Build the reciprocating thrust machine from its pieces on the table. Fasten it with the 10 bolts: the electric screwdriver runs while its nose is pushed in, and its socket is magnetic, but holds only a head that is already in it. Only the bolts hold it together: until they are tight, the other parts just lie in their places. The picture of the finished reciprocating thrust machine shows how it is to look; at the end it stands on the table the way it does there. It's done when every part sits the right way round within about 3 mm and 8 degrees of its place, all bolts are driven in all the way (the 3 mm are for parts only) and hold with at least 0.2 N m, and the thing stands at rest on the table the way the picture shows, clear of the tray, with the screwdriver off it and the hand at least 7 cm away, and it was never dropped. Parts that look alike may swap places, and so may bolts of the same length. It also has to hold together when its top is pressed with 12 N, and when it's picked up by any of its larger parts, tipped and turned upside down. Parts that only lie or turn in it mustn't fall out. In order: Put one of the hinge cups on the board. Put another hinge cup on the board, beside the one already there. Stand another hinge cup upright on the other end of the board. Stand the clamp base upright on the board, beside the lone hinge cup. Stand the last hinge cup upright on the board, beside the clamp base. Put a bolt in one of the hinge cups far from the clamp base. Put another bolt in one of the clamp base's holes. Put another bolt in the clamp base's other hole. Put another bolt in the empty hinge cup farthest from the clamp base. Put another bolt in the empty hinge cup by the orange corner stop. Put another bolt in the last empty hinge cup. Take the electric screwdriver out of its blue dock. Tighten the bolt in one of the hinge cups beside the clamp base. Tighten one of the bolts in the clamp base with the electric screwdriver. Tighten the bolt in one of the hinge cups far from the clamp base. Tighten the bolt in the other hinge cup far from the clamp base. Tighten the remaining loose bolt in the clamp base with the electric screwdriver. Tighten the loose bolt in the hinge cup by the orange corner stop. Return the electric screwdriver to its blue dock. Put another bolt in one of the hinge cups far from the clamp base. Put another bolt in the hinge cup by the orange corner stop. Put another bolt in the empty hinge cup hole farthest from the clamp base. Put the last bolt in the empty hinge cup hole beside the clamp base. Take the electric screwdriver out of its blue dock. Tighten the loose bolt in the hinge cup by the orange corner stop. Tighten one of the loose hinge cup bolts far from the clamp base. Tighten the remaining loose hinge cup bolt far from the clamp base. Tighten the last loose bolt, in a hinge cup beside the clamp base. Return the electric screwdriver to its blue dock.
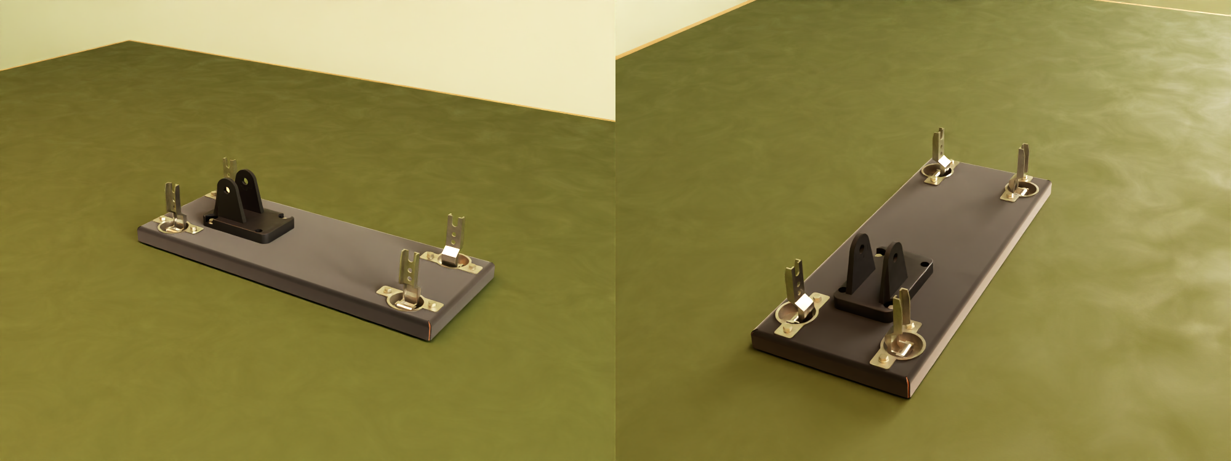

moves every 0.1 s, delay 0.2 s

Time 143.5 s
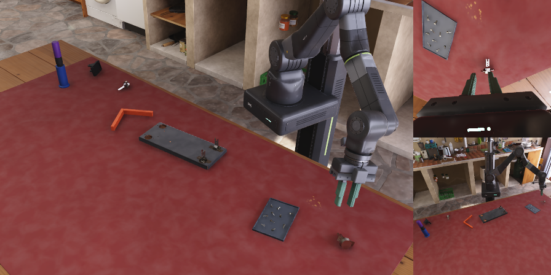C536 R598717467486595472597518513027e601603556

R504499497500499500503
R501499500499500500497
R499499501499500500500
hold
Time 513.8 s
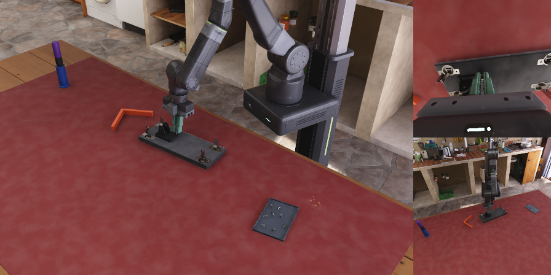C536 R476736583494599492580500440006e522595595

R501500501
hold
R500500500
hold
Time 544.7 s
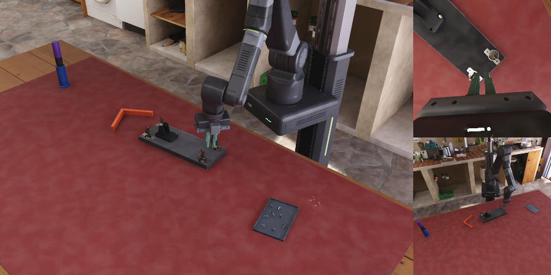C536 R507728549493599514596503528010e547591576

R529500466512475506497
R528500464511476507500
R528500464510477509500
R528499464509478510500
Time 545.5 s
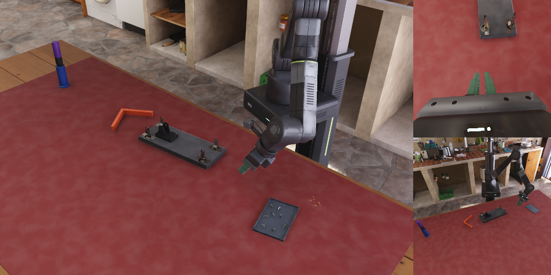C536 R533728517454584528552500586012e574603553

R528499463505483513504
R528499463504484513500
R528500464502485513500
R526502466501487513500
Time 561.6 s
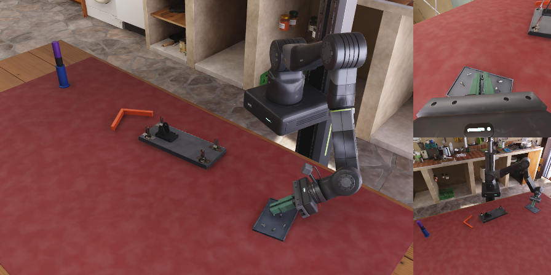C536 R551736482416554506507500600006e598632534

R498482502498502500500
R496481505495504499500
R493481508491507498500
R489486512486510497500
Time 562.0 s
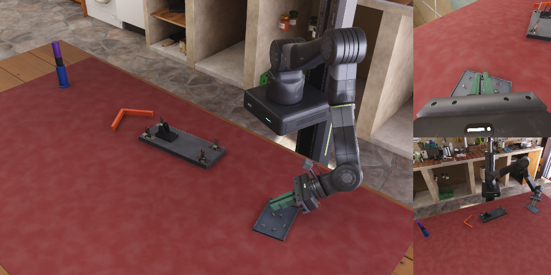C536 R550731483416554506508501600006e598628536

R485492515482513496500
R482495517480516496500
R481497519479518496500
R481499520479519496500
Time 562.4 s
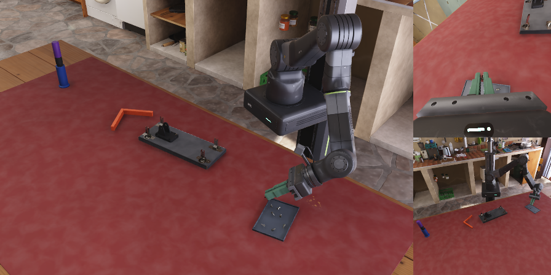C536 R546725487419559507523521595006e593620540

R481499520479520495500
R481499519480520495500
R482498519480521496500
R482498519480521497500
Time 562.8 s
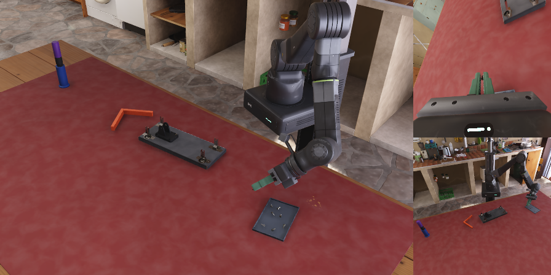C536 R537724496426566509550546573006e586613544

R481499520481521496500
R481499520482522496500
R482498520482523497500
R482497519483523497500
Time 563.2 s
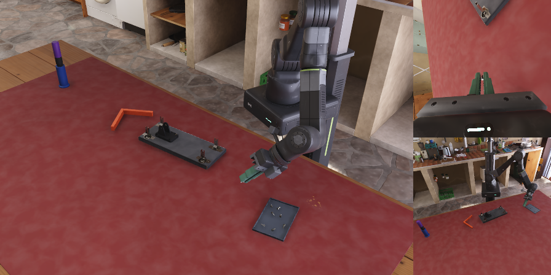C536 R528724505434574511574560531006e577606550

R482498519484523497500
R481498519484524497500
R481499520484525497500
R482498519485525497500
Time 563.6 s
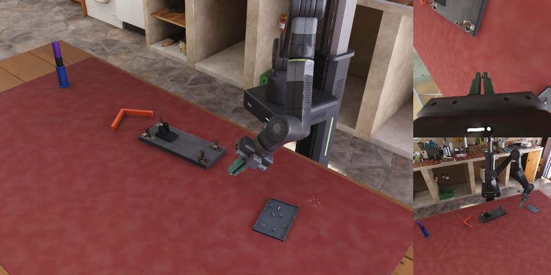C536 R521724512441580513580560493006e572602554

R482498519486525498500
R482498520487525498500
R482498520487526498500
R482498519488526498500
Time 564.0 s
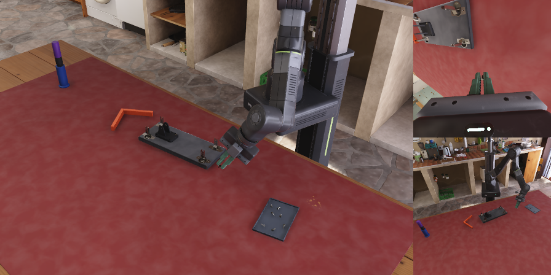C536 R513723520450585515571550450006e564599559

R482498519489526498500
R482498519489527499500
R482498520490527499500
R482498520491527499500
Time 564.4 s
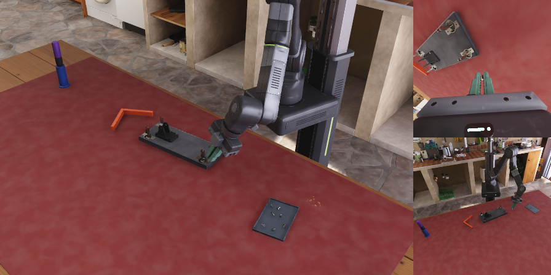C536 R505723529459590517545536418006e558596564

R482498520491527499500
R482498519492528499500
R482498519493528499500
R482498519494528499500
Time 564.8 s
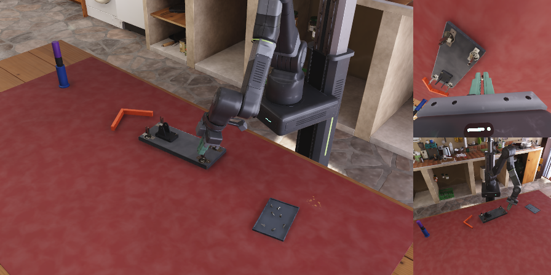C536 R496722538470593519501520402006e549595570

R482497520494528500500
R482497520495528500500
R482497520496528500500
R482498519496529500500
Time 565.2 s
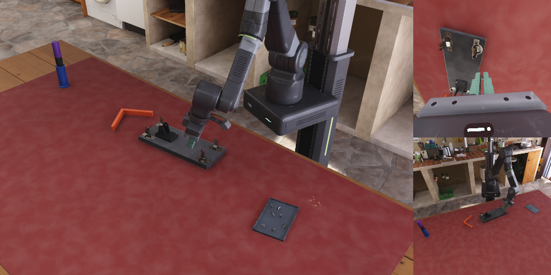C536 R488722545478595521464512407006e544595573

R483498519497529500500
R483497520498528500500
R482497520499528501500
R482497519500529501500
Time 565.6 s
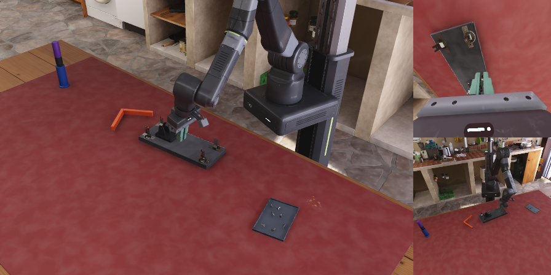C536 R480721554489597523428508431006e537596576

R483498519500529501500
R483497520501529501500
R482497520502529501500
R482498520502529501500
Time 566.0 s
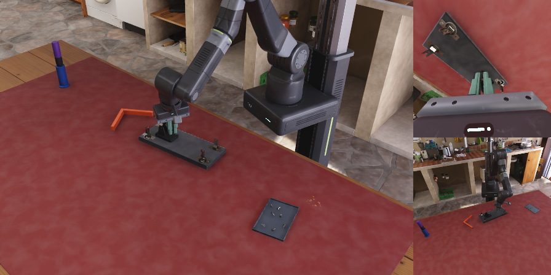C536 R472720562498597525405506469006e529598580

R483498519503528501500
R483497519504528501500
R482498519504527502500
R484501517504524502500
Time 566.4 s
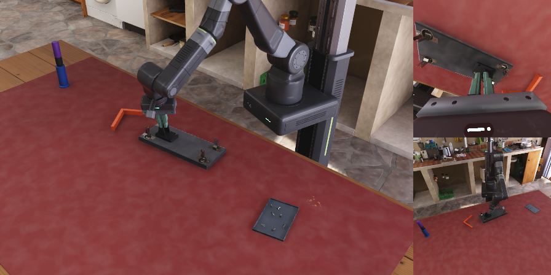C536 R464719570509596526401505514006e522601583

R489506514504520501500
R493511511504515501500
R496516509503509501500
R500518505501504500500
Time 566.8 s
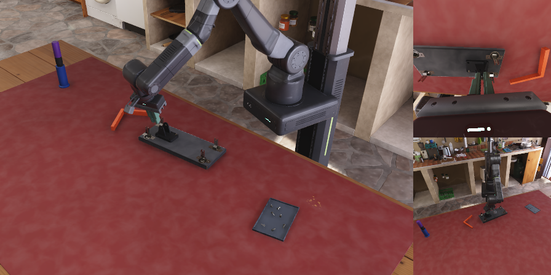C536 R457720578517595528413502549006e514605586

R502519503500502500500
R502514502
R501509501
R501504501
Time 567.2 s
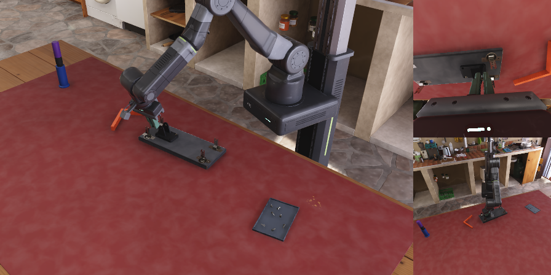C536 R457728580520594528418500557006e510610585

hold
hold
hold
hold
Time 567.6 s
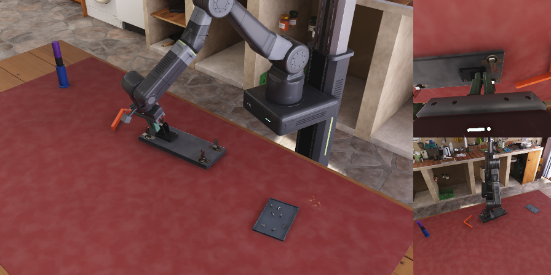C536 R457731581519594528418500557006e509611585

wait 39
R500501500502500499500
R500503500504500497500
R500507499508500495500
R499509498511500493500
R499510498510500493500
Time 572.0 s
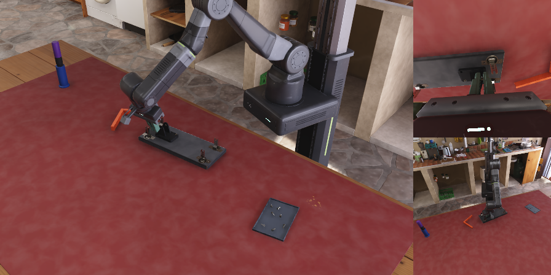C536 R457731581521593531418500557006e508613584

R500509499506500495500
R501507501503500498500
R501505501
R501503500
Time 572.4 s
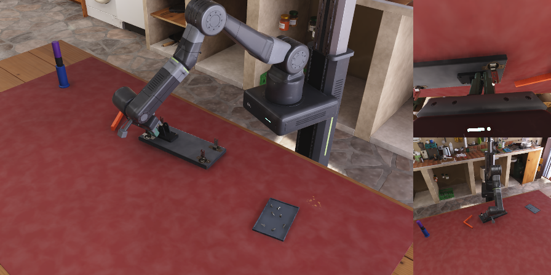C536 R456736580530585543418500557006e503624578

R500501500
hold
R500500501
hold
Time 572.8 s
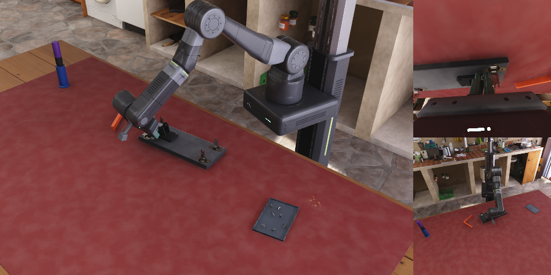C536 R456737580530585544418500557006e502625577

hold
hold
hold
hold
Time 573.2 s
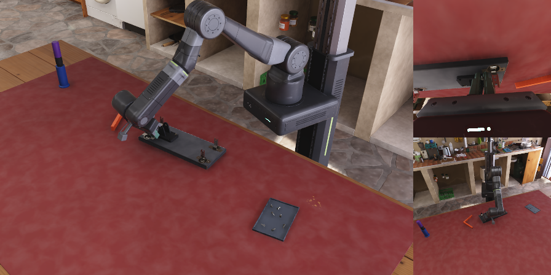C536 R456737580530585544418500557006e502625577

hold
hold
R501501501
hold
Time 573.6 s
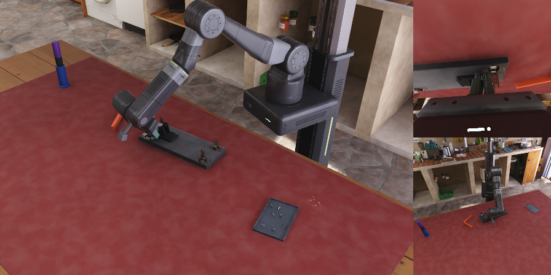C536 R456737580530585544418500557006e502625577

hold
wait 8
R502500502
R502500503
R502500503
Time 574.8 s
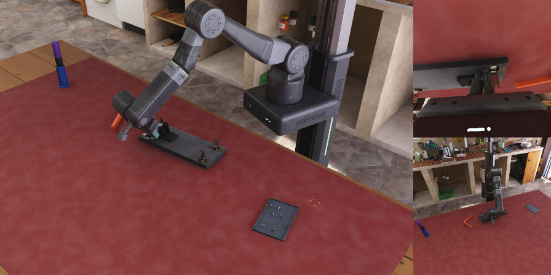C536 R456737580530585544418500557006e502625577

R502500503
hold
R502500502
hold
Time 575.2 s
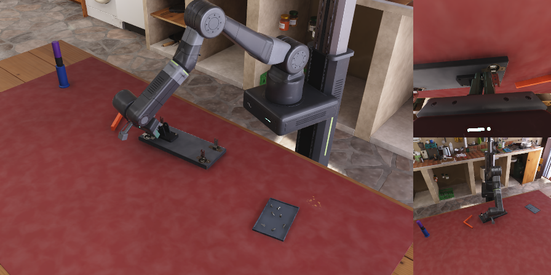C536 R456737580530585544418500557006e502625578

R501501500
hold
R500501499
hold
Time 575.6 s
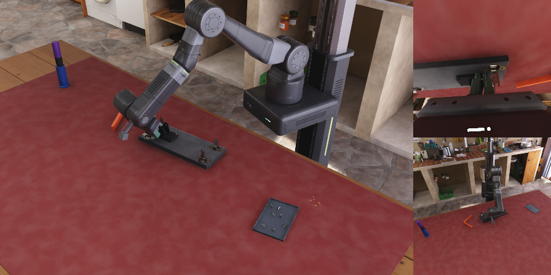C536 R457737581530585544418500557006e502625578

R500501499
hold
R500500500
hold
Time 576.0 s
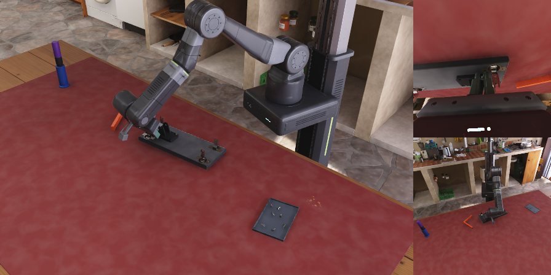C536 R457738580530585544418500557006e502625578

R500500500497500502500
R500500500494500504500
R500500500492500505500
R500500500492499506500
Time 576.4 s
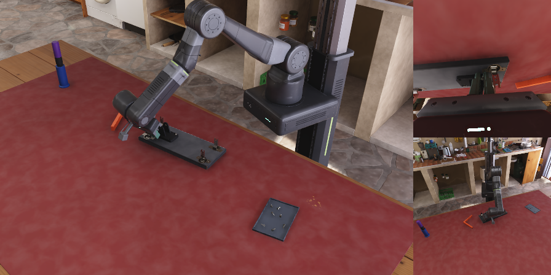C536 R457738580530585543418500557006e502624578

R500500501493499505500
R500500501494500504500
R500500501496500503500
hold
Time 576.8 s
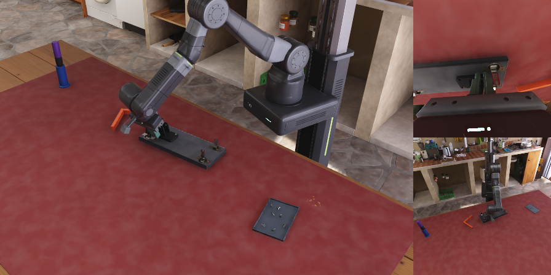C536 R457738580523592533418500557006e505618581

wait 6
R500500501500500501515
R500500501500500501503
hold
R501500500
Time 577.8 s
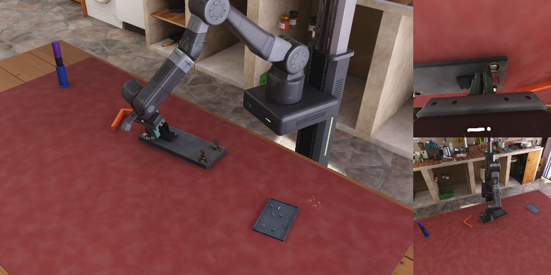C536 R457738580520593530418500557006e506616582

R502499499
R502498499
R502497499
R501493499
R500489499
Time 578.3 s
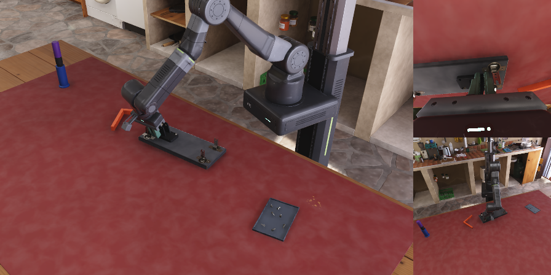C536 R457737580520593530418499557008e506616582

R499483498
R498478497
R498479497
R499485498
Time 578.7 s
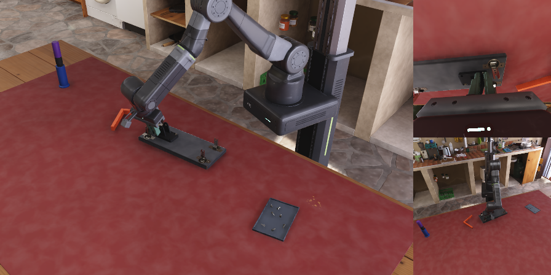C536 R456731579520593530418499557008e509612583

R500491499
hold
hold
hold
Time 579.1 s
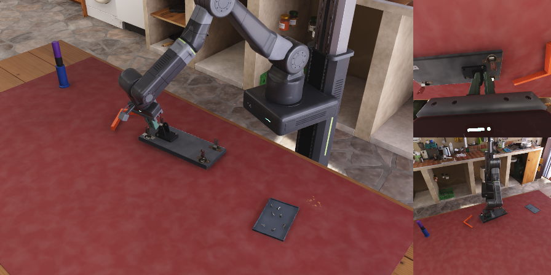C536 R456726578520593530418499557008e510611584

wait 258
R503499499499499499500
R507500496497498499500
R512500490495497498500
R520500483492495496500
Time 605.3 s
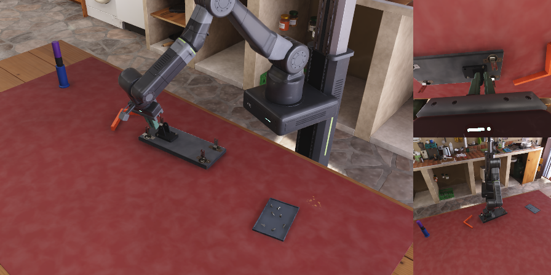C536 R456726578521593529417501556008e510611584

R528501476488492495500
R534501469485490495500
R539501465483489494500
R540501465482489494500
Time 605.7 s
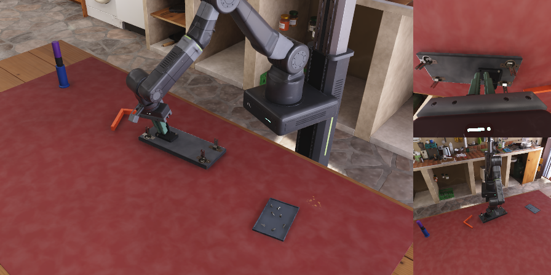C536 R466727569524596517413513547008e514607583

R540501465481488495505
R540501464481488496500
R541500464481489496500
R541499464480489497497
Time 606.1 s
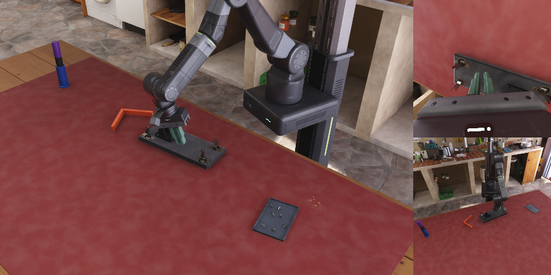C536 R483727553530595496408530524009e521602581

R541499464480489498500
R540500464480489499500
R540500464480489499500
R540499464480490500500
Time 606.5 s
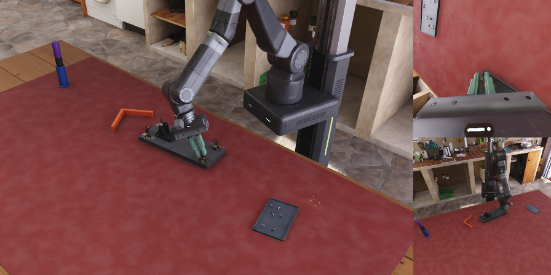C536 R501728536535590475407536499011e528599579

R540499464479490501500
R540498465479490501500
R540499465479491502504
R540499465479492503500
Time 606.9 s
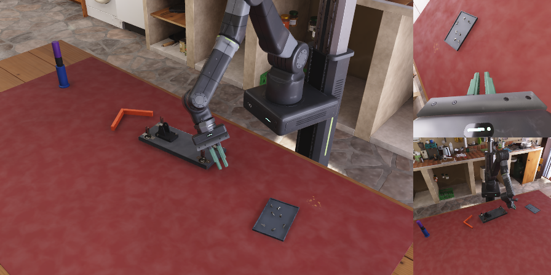C536 R519728520540580455409531474011e532599575

R540499465479492503500
R538500467480492503500
R534503471482494503500
R528508477485495503500
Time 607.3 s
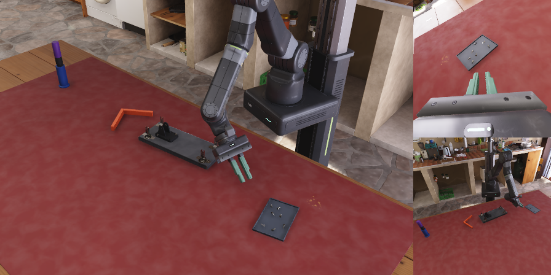C536 R536728504543566438412515455015e536602569

R520511484489497502500
R512513491493498501500
R506513496496499500503
R502510499
